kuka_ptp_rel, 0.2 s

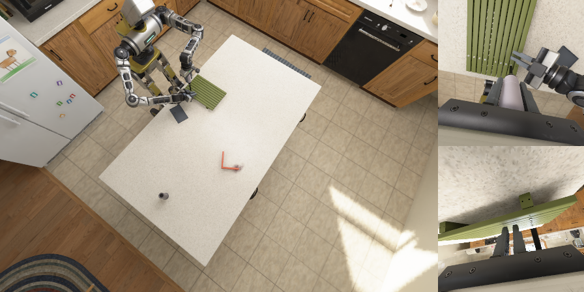R joints 61 44 -86 94 111 -30 127, 478 -45 55, 19 80 -57, -97 24 1, 9. L joints 89 6 -80 82 87 -100 72, 438 -35 198, 0 -1 -100, -7 -100 1, 34. Torso joints 368. Base. Camera 1066 -690 1364, -13 27 -95, 85 53 4

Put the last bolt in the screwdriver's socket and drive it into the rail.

R: PTP_REL {A1 1.13, A2 3.65, A3 1.89, A4 2.75, A5 1.20, A6 -3.42, A7 -2.37}
R: GRIP(15.0)
L: PTP_REL {A1 2.08, A2 -0.22, A3 1.74, A4 -1.26, A5 1.60, A6 -2.19, A7 -0.69}
L: GRIP(23.8)
